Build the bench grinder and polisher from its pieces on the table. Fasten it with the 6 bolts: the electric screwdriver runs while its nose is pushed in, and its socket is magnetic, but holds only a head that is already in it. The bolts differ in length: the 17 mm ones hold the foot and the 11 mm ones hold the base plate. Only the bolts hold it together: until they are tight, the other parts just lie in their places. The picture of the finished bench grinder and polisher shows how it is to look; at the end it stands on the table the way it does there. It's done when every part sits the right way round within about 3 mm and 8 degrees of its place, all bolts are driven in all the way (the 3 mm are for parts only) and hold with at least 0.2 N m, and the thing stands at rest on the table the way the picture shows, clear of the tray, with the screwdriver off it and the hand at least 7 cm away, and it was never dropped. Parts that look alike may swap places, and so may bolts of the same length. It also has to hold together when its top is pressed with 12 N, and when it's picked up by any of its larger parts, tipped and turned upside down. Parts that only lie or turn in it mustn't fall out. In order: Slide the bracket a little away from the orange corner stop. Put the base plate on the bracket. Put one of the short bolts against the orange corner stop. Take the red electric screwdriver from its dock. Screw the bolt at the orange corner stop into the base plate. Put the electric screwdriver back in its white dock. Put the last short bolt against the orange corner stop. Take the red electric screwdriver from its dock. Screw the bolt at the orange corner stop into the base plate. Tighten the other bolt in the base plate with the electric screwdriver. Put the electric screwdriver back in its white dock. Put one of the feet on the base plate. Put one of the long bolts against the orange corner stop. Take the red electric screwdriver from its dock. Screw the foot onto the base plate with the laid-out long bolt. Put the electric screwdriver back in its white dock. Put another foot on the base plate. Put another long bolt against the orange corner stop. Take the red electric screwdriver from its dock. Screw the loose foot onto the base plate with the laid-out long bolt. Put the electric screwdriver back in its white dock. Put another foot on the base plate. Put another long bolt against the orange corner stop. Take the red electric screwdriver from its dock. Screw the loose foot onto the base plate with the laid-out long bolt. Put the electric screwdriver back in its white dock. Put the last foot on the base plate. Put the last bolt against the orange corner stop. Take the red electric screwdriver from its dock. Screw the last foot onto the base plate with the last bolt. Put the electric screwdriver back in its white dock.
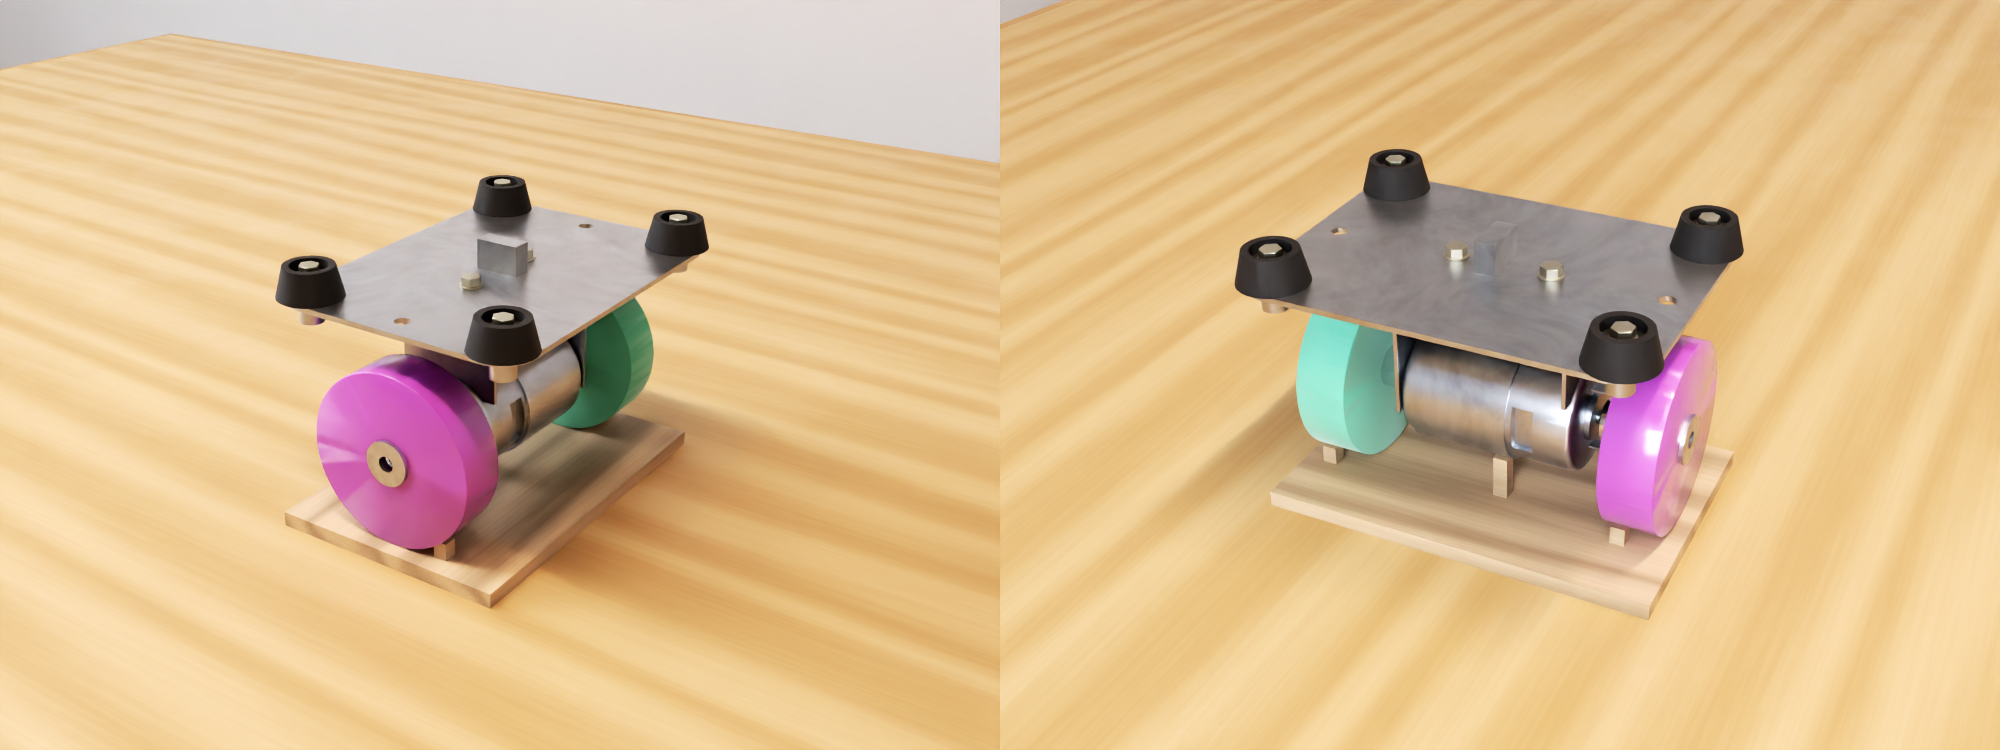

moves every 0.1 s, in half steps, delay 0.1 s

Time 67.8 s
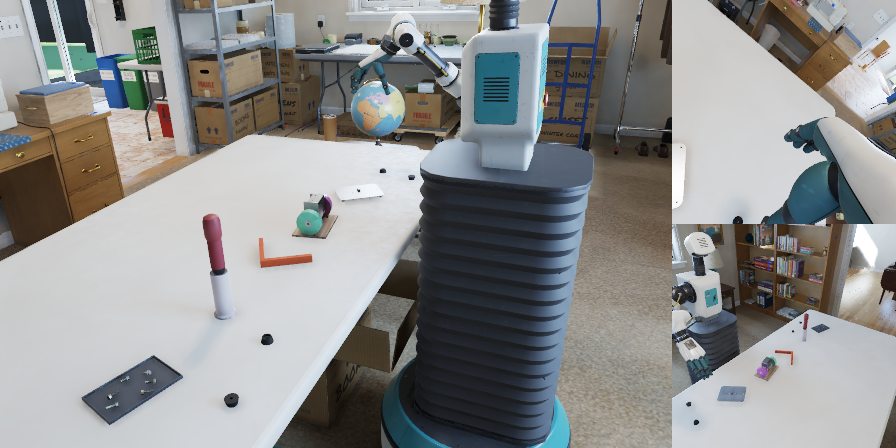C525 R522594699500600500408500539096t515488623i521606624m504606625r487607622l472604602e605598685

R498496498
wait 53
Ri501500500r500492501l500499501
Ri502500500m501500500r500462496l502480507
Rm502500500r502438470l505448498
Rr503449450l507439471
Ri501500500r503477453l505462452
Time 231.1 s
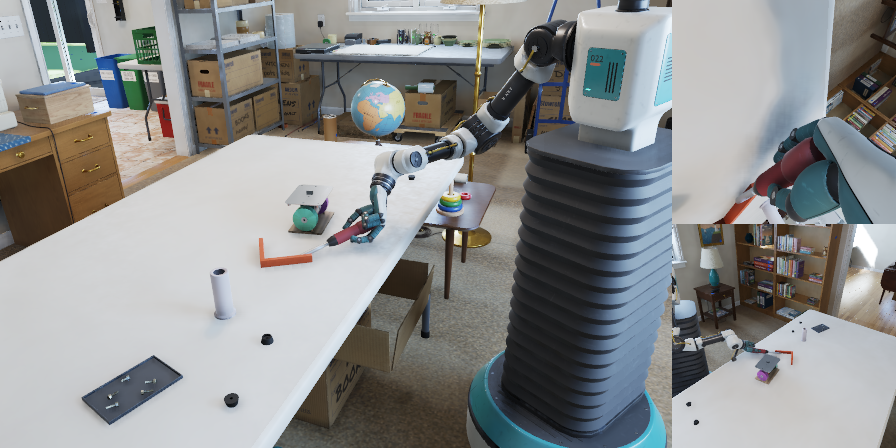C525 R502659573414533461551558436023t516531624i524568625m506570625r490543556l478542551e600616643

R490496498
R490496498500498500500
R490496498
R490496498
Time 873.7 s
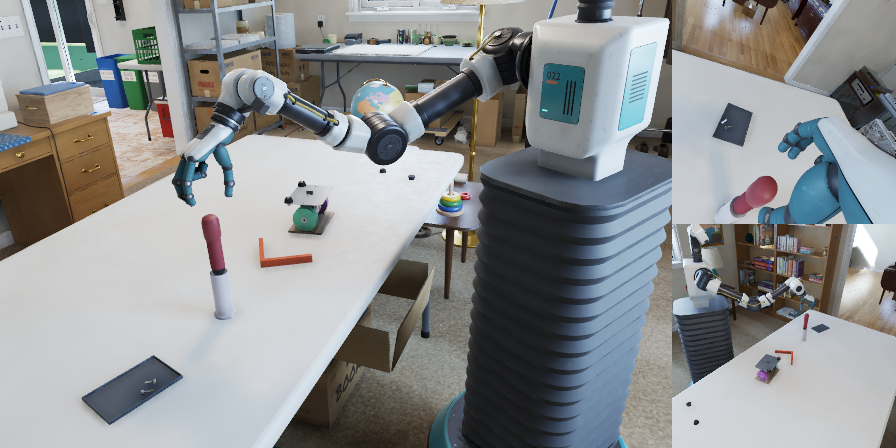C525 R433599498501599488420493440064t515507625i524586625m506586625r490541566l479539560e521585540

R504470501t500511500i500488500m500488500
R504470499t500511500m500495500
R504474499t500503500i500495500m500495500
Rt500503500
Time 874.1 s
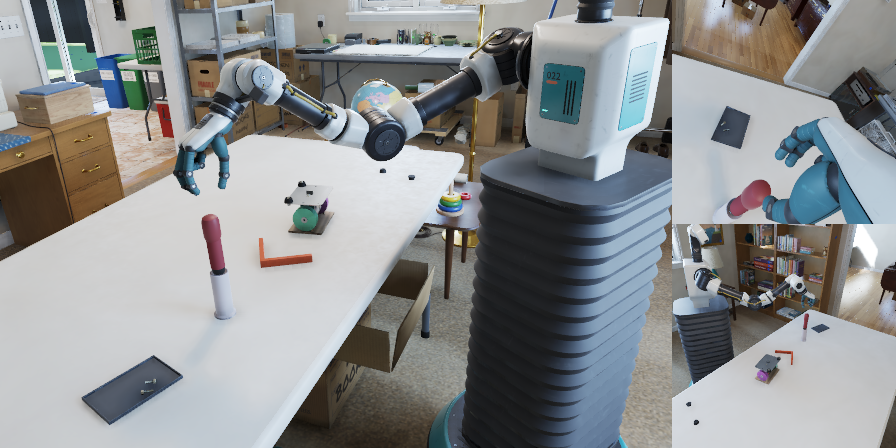C525 R433593498501599488420493440037t515521625i524573625m506574626r490541566l479539559e520582539

Rt500503499m500497499
R502496500t501512497i499494499m500494498r500500498l500500498
Rt501519495i499490498m500491497r500500497
Rt501514497i499492498m500493498r500500497l501500497
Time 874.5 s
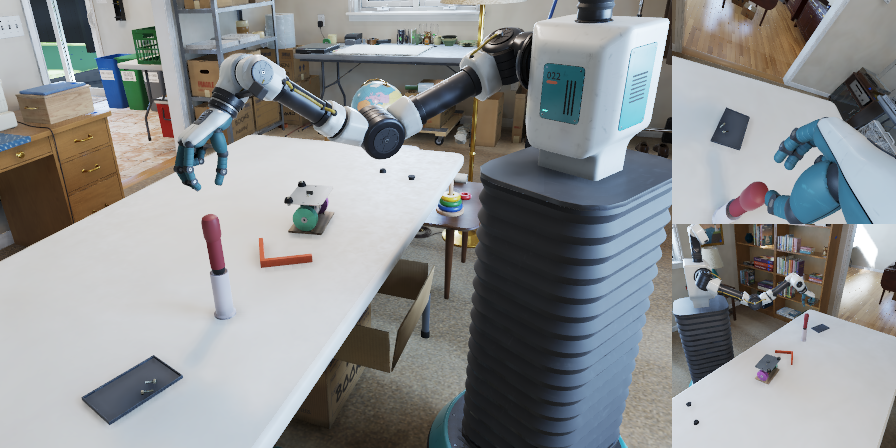C525 R433592498501599488420493440023t516529623i523567625m506567624r490541565l479539558e520582539

Rt499491503i501505501m500505502r500500502l500500502
Rt499486504r500500502l500500502 B499499495
R504496499r500500502 B497497484
B494494470
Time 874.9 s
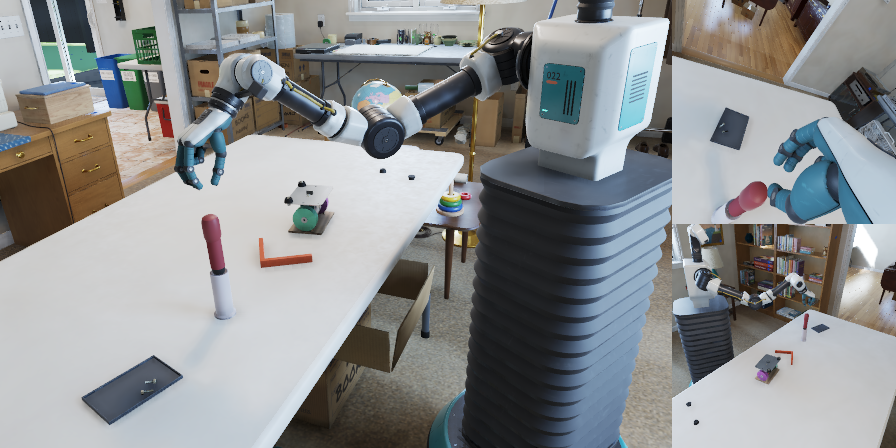C525 R433592500501599488420493441028t515526624i524569625m506569625r490540565l479539559e520582542

B492492456
B490490444
B488488435
B486487430
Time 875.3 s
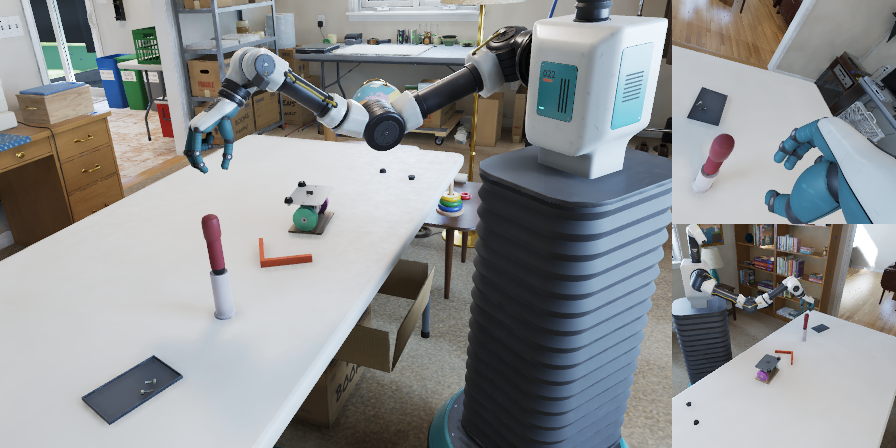C525 R432592533499599488412493453031t515524625i524570625m506570625r490540566l479539559e524582564

B486487427
B486488428
B487488431
B488489439
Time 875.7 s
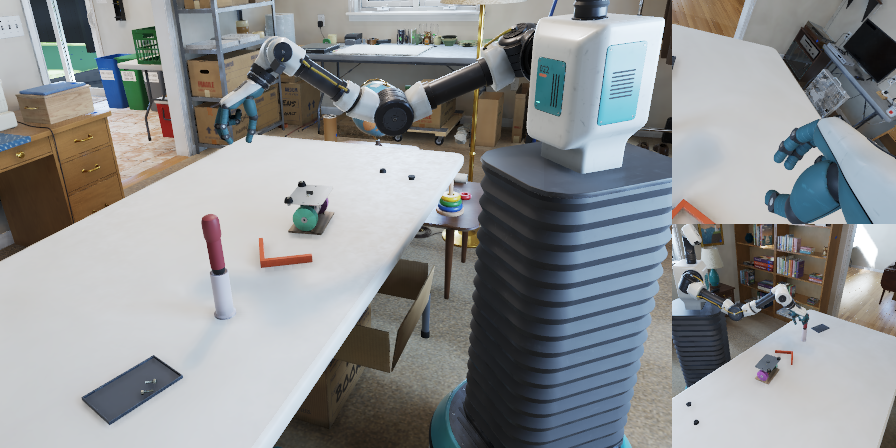C525 R439592582496599488404493473031t515524625i524570625m506570625r490540566l479539559e536582592

B490491449
B492493460
B495495474
B498498488
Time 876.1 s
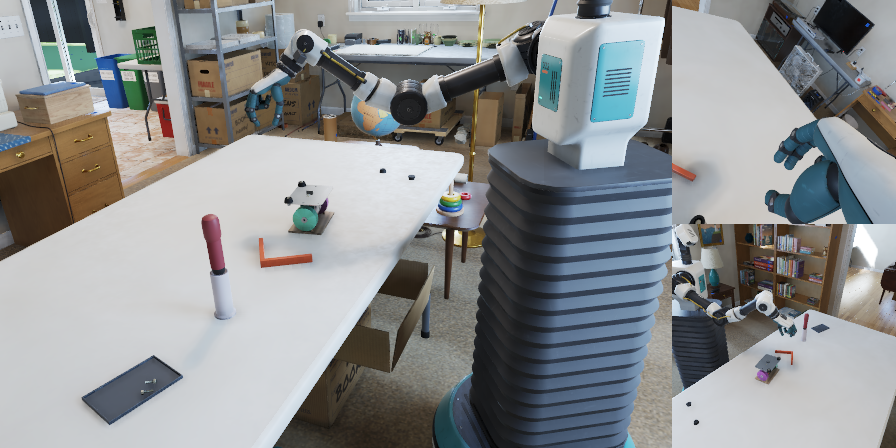C525 R450592613495599489401493487031t515524625i524570625m506570625r490540566l479539559e546582607

hold
hold
hold
hold
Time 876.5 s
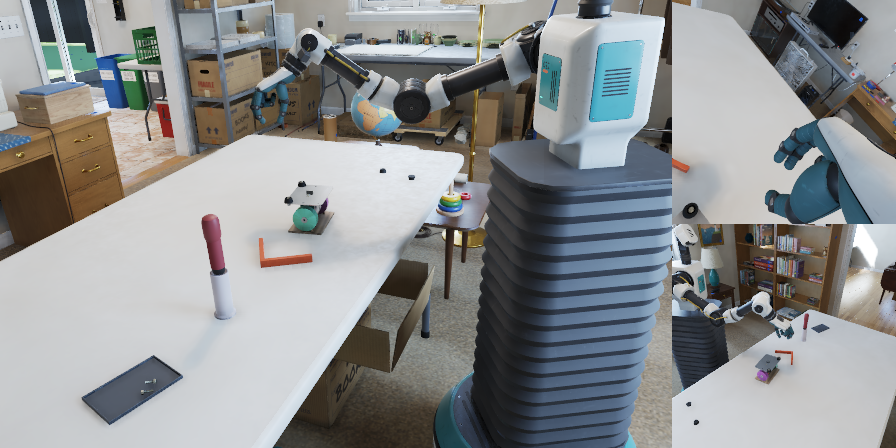C525 R451592614495599489401493488031t515524625i524570625m506570625r490540566l479539559e546582607

hold
hold
hold
hold
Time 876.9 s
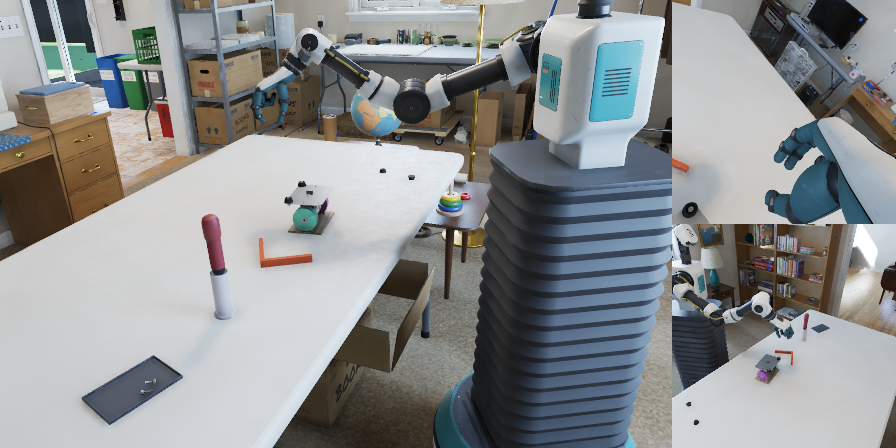C525 R451592615495599489401493488031t515524625i524570625m506570625r490540566l479539559e546582607

hold
hold
hold
R504498501
R507508507498504498500
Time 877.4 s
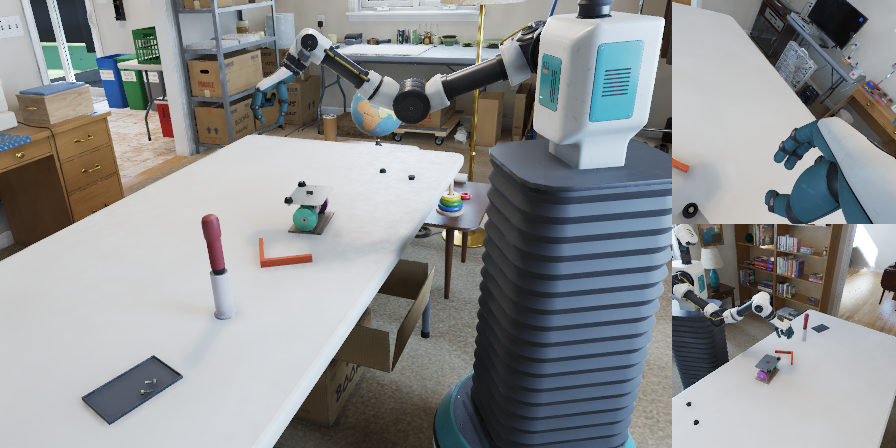C525 R451592615495599489401493488031t515524625i524570625m506570625r490540566l479539559e546582607

R511520515497510495500
R517534526496516491500
R523548539494522489500
R532564553493528486500
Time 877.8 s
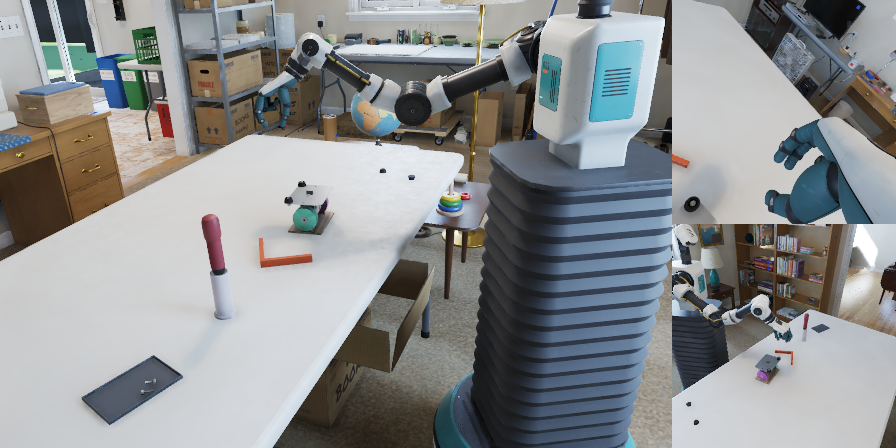C525 R453598619498599487400498497031t515524625i524570625m506570625r490540566l479539559e549585610

R537570561493532484500
R542572564493534484500
R544570564495536485500
R546568564495536485500
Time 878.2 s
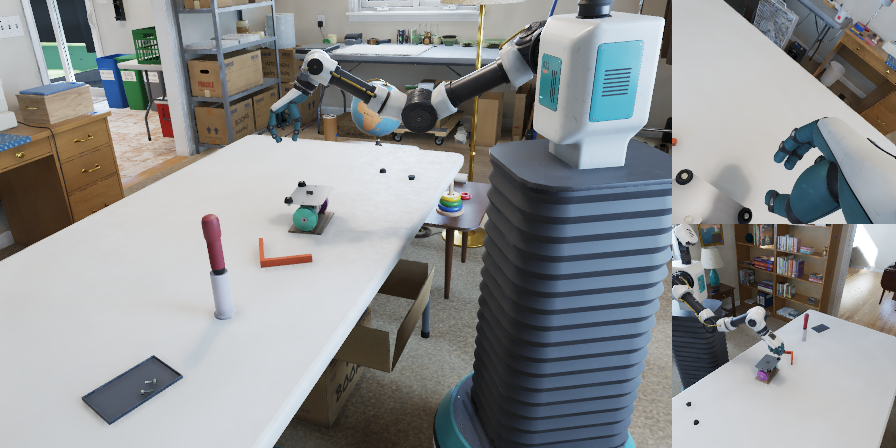C525 R461614632505598481402509520031t515524625i524570625m506570625r490540566l479539559e556593618

R548566567497536485500
R552564568497538485500
R556560566498538487500
R558556567500538488500
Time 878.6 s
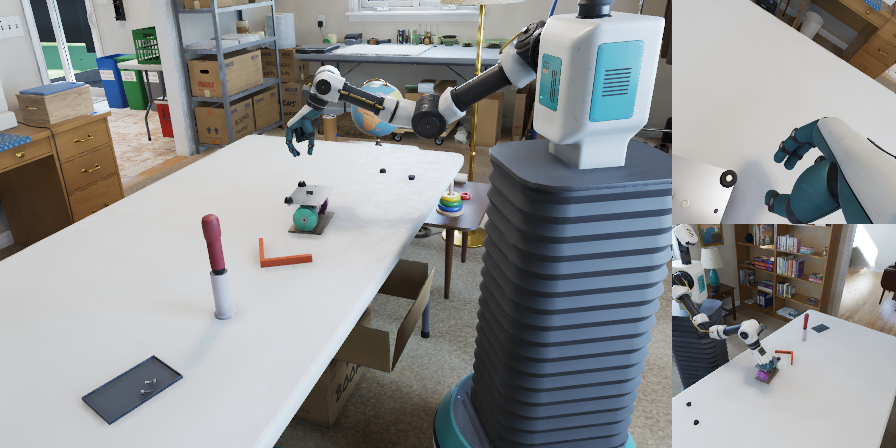C525 R471628646510596476413520545031t515524625i524570625m506570625r490540566l479539559e564598625

R561554570502538488500
R563550570502538488500
R563544570504536491500
R565542570506538491500
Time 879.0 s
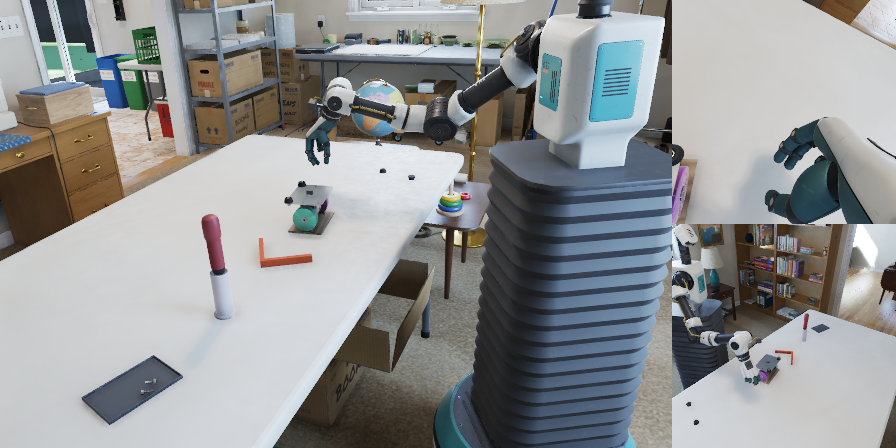C525 R484640661511596474431526567031t515524625i524570625m506570625r490540566l479539559e573602633

R567538571506538493500
R569532571507538493500
R571528574509538494500
R571526572511538494500
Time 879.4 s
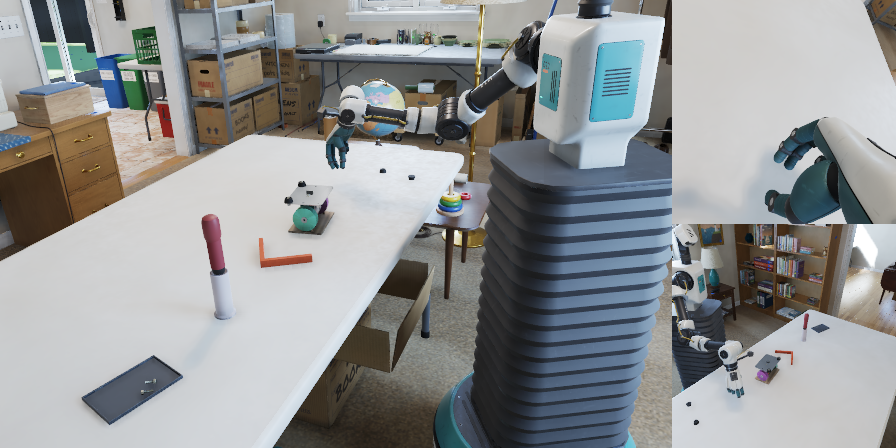C525 R498649677508597475454526585031t515524625i524570625m506570625r490540566l479539559e583603641

R573522572511538496500
R575516574513538497500
R575508574515538497500
R577504573516536499500
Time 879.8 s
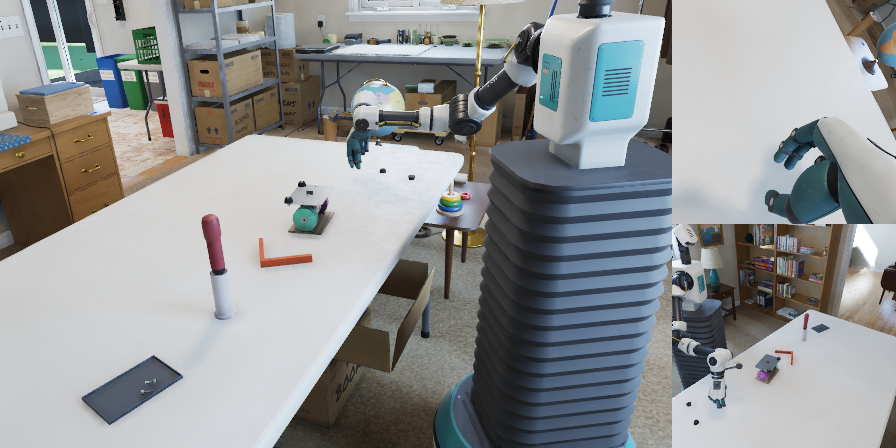C525 R513654693505598482480519596031t515524625i524570625m506570625r490540566l479539559e593601649

R575500570518536500500
R570496567520532502500
R559494559518528502500
R546496546514522501500
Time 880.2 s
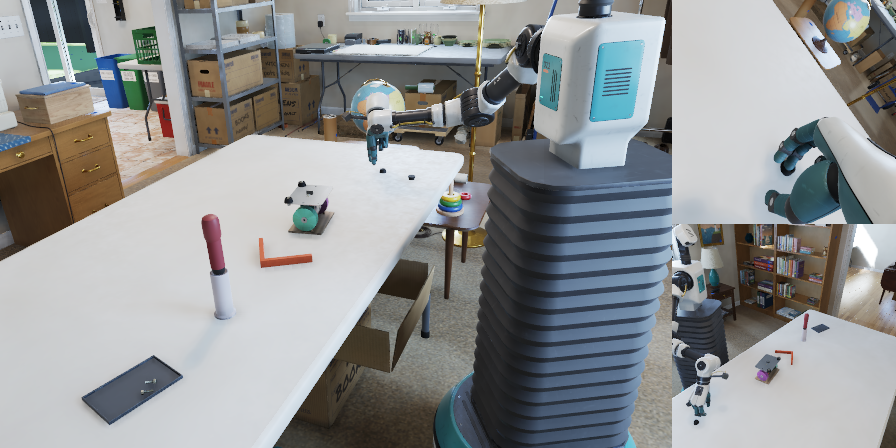C525 R527654709501600494504506600031t515524625i524570625m506570625r490540566l479539559e602597656

R529498528510514500500
R516502513506508501500
R509502506
hold
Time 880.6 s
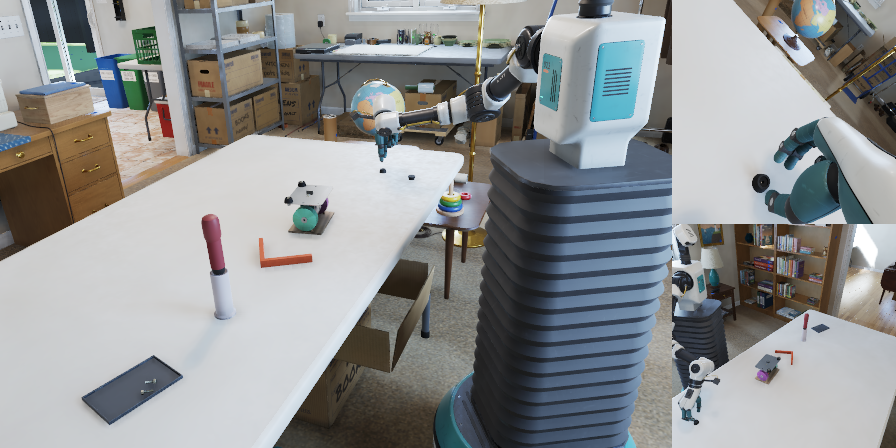C525 R532655715500600500514500599031t515524625i524570625m506570625r490540566l479539559e604597656

hold
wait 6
R500502498
R500508498502500500500
R500518498
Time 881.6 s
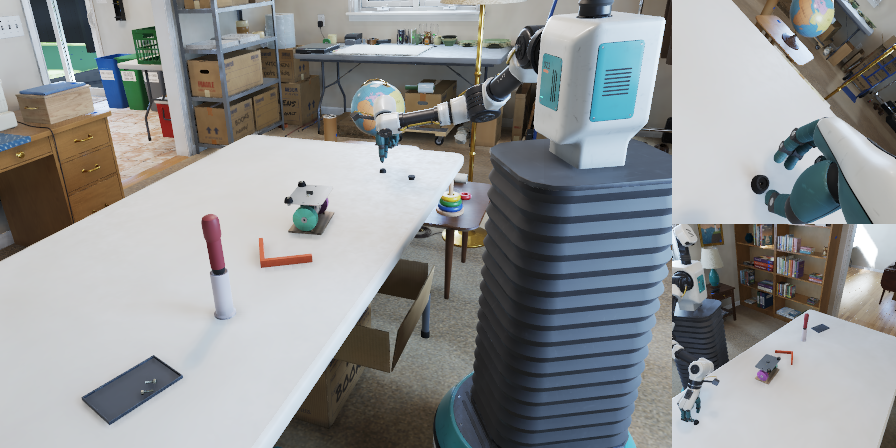C525 R533656715500600500514500599031t515524625i524570625m506570625r490540566l479539559e603598656

R498524498
R498528498
R498528498
R500524498
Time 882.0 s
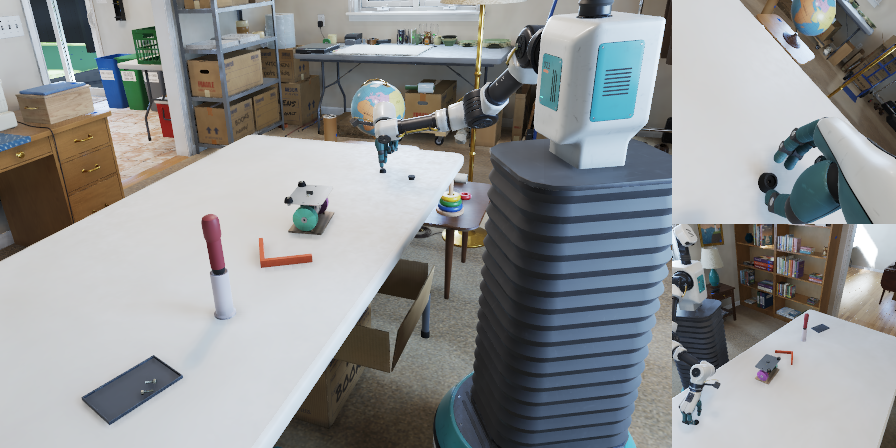C525 R532662715500600501514499599031t515524625i524570625m506570625r490540566l479539559e600601652

R501518496
R502510498
R502506498
hold
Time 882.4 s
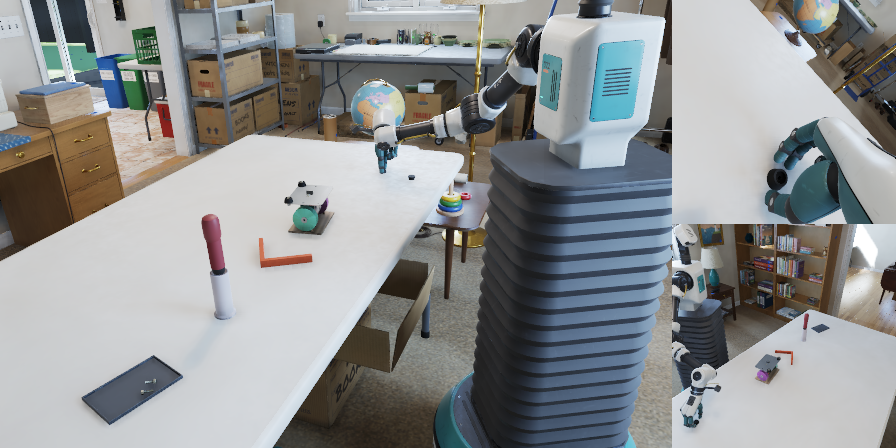C525 R532666715500600501514499599031t515524625i524570625m506570625r490540566l479539559e599603650

hold
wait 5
Rt500504500i500498500m500497500
Rt500506500i500488500m500488500
Rt500506500i500489500
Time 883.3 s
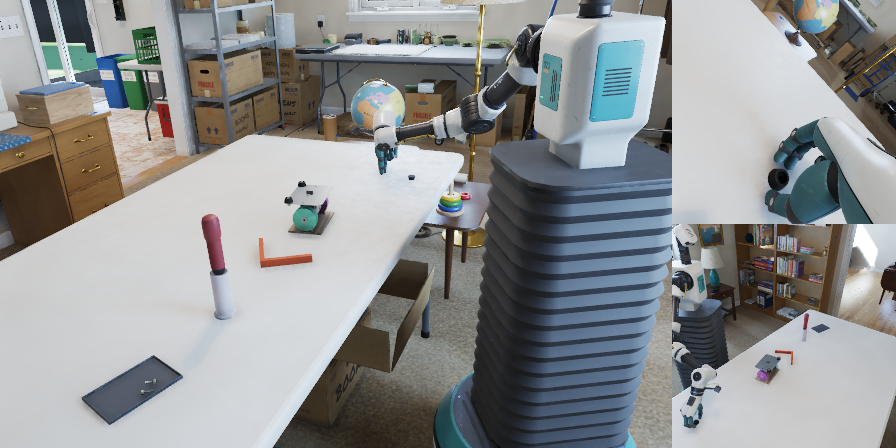C525 R532667715500600501514499599027t515526625i524568625m506568626r490540566l479539559e599603650

Rt500505500i500494500m500494500
Rt500503499i499499499m500499499
Rt500507498i499498499m500497498r500500499l500500499
Rt500509497i499497498m500495497r500500497l501500497
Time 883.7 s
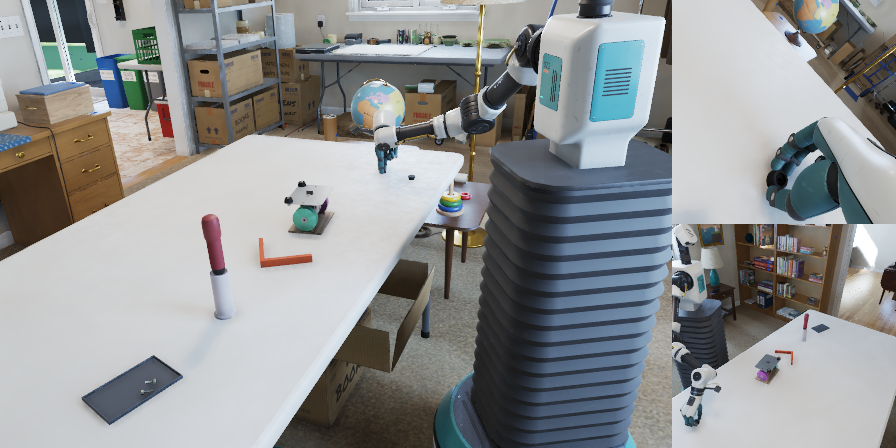C525 R532667715500600501514499599016t515529625i524560625m507562626r490540566l479539559e599603650

Ri500497499
Rt500508498i500496499m499494498r500500497l501501497
Rr500500497
Rl500500498
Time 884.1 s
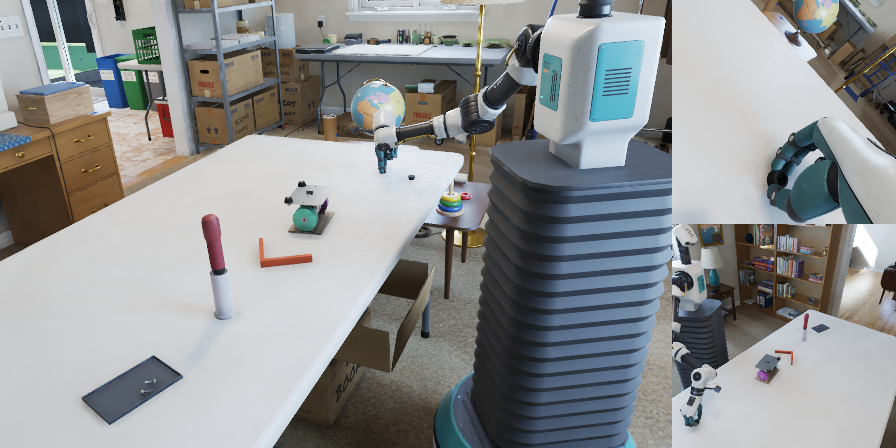C525 R532667715500600501514499599015t515531624i524559625m506561626r490540562l479540556e599603650

Ri499498500r500500497l500500498
Rl500500498
Rr500501497l500501498
Rl500501498
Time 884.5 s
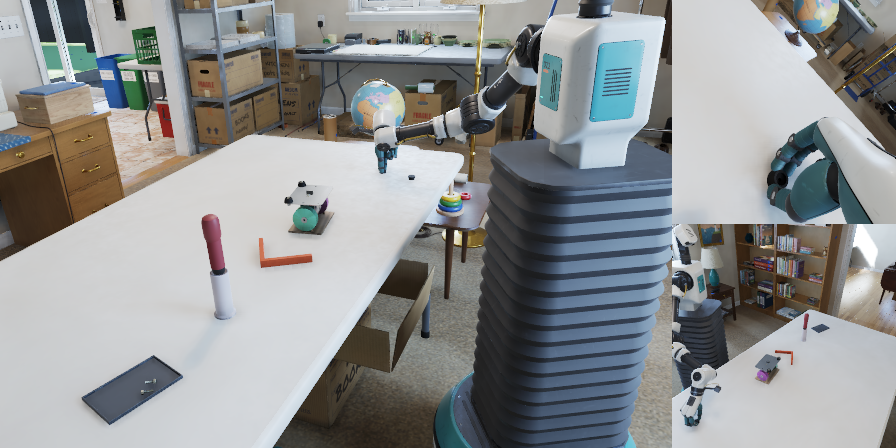C525 R532667715500600501514499599014t516531624i523558625m506561626r490540559l479540553e599603650

hold
Rr500501499l500501499
hold
Ri500497499r499501499
Rr499501499
Rt499508498
Ri499498499r500501499
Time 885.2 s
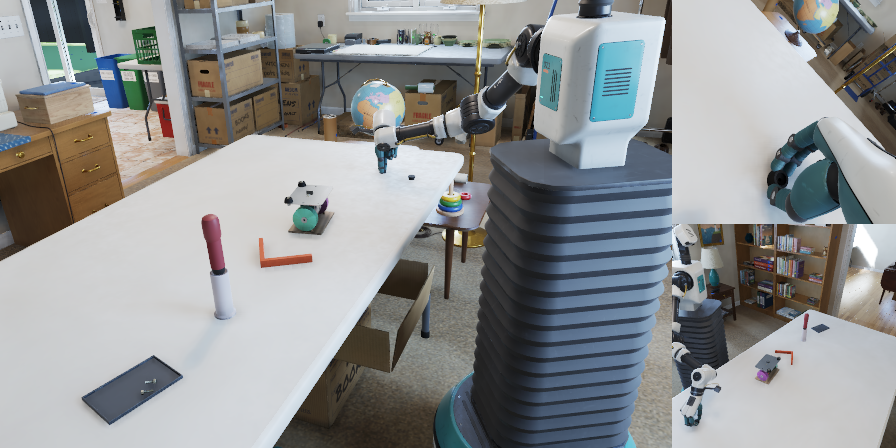C525 R532667715500600501514499599014t515530624i524558625m506561626r490542556l478542551e599603650

hold
Rt500508498
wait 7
R502494498
R502488498
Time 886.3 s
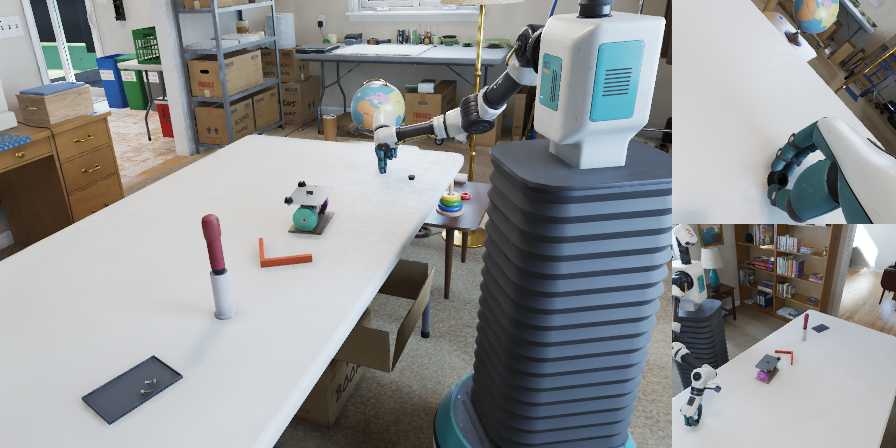C525 R532667715500600501514499599014t515531624i523558625m506561626r490543556l478542551e599603650

R500482498
R498476498
R497472495
R493470493500496500500
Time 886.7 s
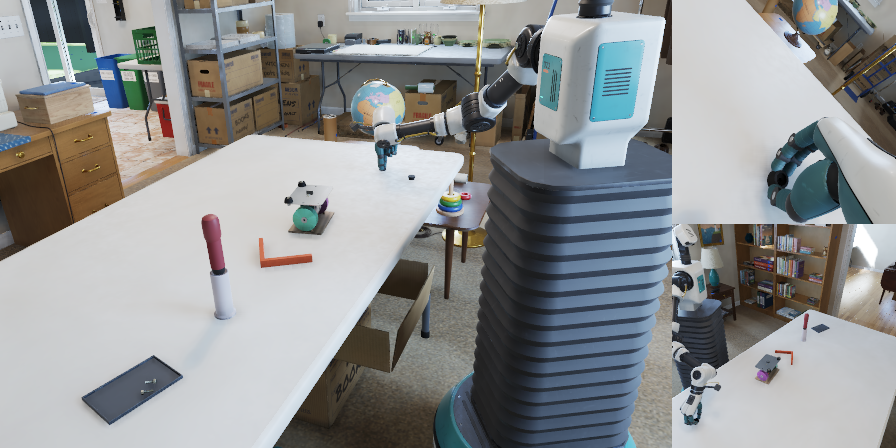C525 R532663715500600501514499599014t515531624i523558625m506561626r490543556l478542551e600601651

R478468485500490500500
R464466476498484502500
R446464463497476504500
R432460454497470505500
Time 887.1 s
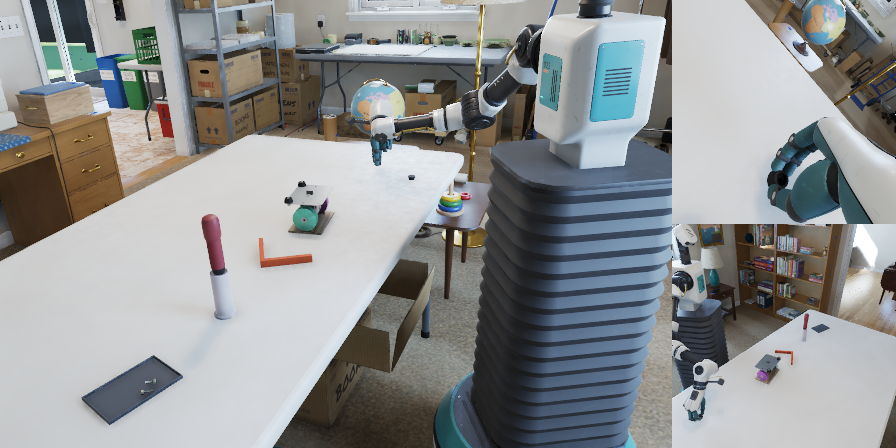C525 R524656711499600500502500600014t515531624i523558625m506561626r490543556l478542551e599600652

R424458444497466505500
R423458439497462505500
R427458436499460506500
R430458433501460504500
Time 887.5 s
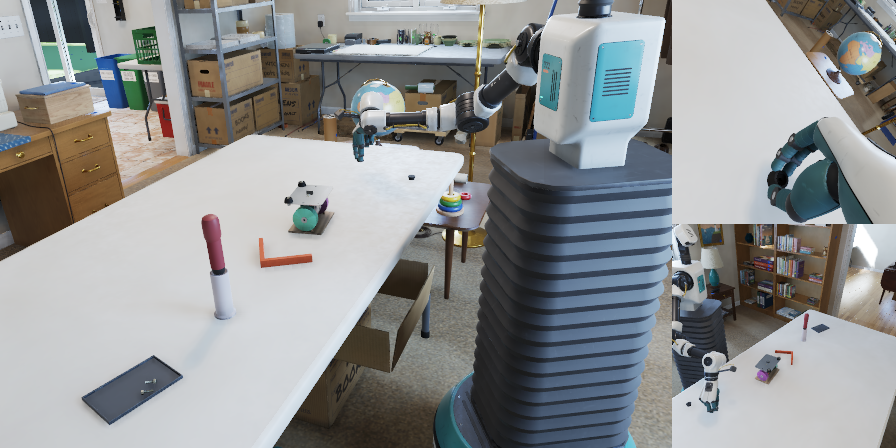C525 R508648699495600497476502597014t515531624i523558625m506561626r490543556l478542551e594602648

R431458427501458504500
R434458421501458504500
R439460418502458502500
R445462417502456502500
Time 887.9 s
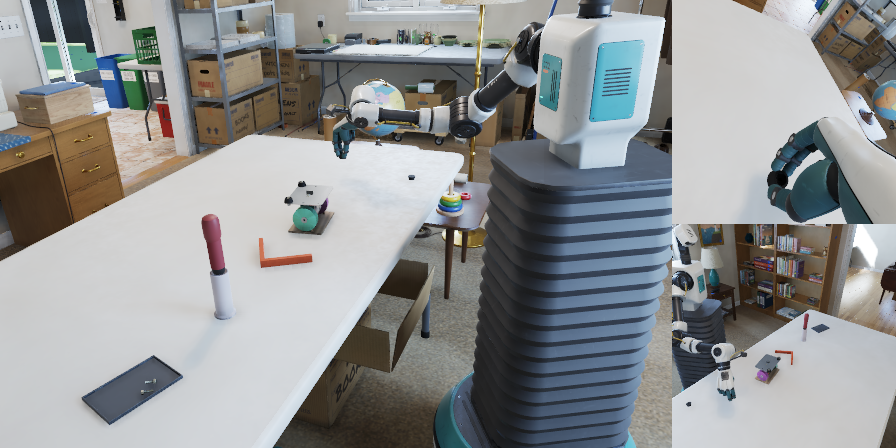C525 R494640683495600497448500585014t515531624i523558625m506561626r490543556l478542551e588604643

R449466410504454503500
R454468405504454501500
R461472402504454499500
R463476399504454499500
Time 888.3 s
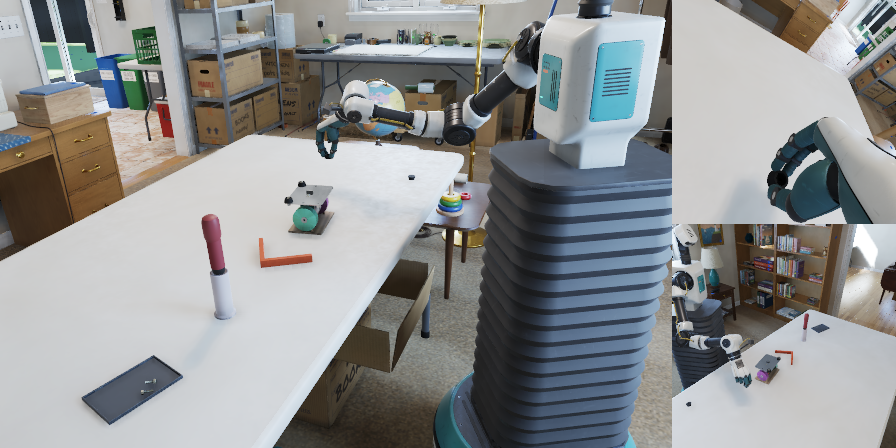C525 R484634664495600498423498563014t515531624i523558625m506561626r490543556l478542551e582607635

R470482396504454499500
R476484397504454499500
R483488394502452498500
R489494392502452498500
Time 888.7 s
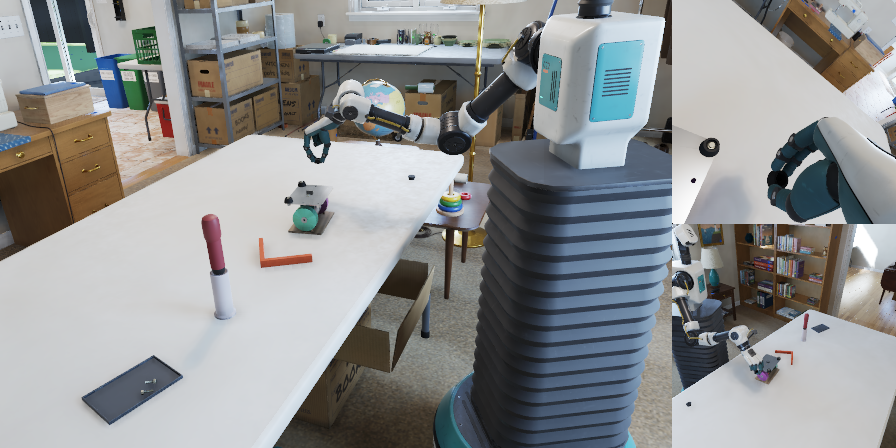C525 R478632642497600500406497534014t515531624i523558625m506561626r490543556l478542551e577611625

R496498391502454498500
R500502390502454498500
R504504391500454498500m500494497
R509506394500454498500
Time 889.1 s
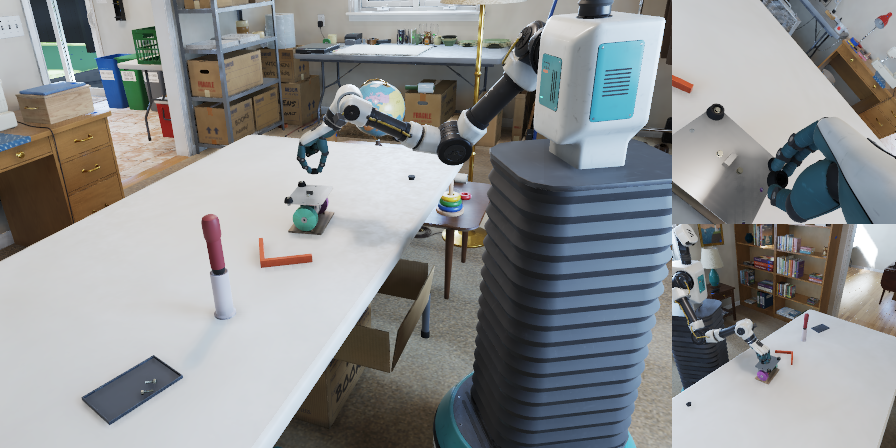C525 R477633619498600501400498500014t515531624i523558625m506561626r490543556l478542551e575615613

R514508399500456498500
R518508404500460498500t499508498
R516510420498466500500
R513510437498474500500
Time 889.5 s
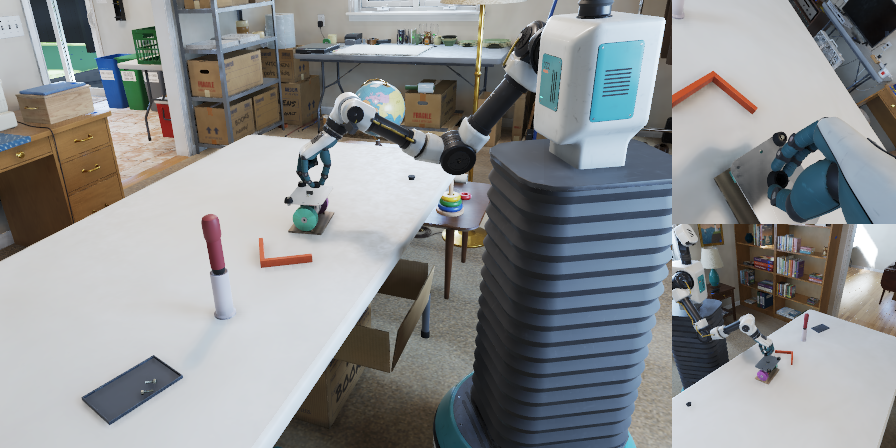C525 R480635599499600501404499471014t514531624i523558625m506561625r490543556l478542551e576618602

R510514459498484500500t500508498
R507518475498490500500
R506520491
R505518497
